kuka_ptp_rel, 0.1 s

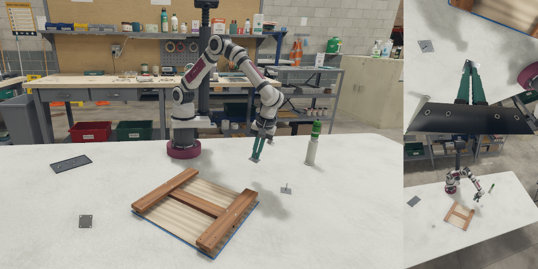R joints -37 38 92 -13 74 -135, 292 258 872, -24 -4 -97, -52 -84 17, 5. Camera 1093 -66 1278, -92 13 -36, 13 99 2

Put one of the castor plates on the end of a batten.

PTP_REL {A1 2.55, A2 0.90, A3 -1.56, A4 0.49, A5 -0.89, A6 -3.31}
GRIP(0.0)
